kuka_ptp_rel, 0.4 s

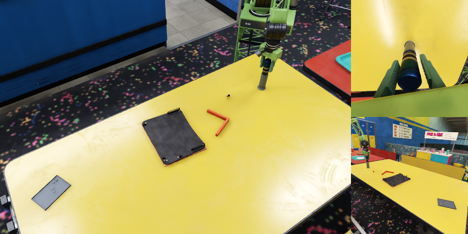R joints -11 34 125 -2 20 41, 687 123 901, 2 -1 -100, -47 -88 0, 50. Torso joints 630. Base. Camera 2107 131 1971, -63 -25 -73, -34 94 -3

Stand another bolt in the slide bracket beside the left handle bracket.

PTP_REL {A1 0.04, A2 -3.91, A3 -1.61, A4 0.37, A5 5.56, A6 -0.46}
GRIP(58.2)
